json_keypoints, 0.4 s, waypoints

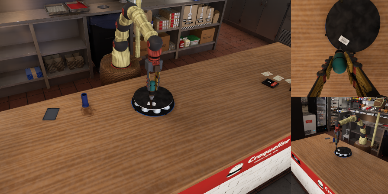R 724 -66 223, 1 -1 -100, 1 100 -1, 35. Base. Camera 1682 -622 988, -70 37 -61, 45 89 3
{"arm": {"points": [722.7, -64.9, 342.6, 723.7, -93.2, 222.8, 724.3, -38.0, 222.5]}, "base": [0.0, 0.0, 0.000]}

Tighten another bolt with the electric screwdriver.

{"arm": {"points": [722.3, -65.4, 338.0, 723.7, -75.5, 218.0, 723.9, -55.5, 218.0]}, "base": [0.0, -0.3, 0.000]}
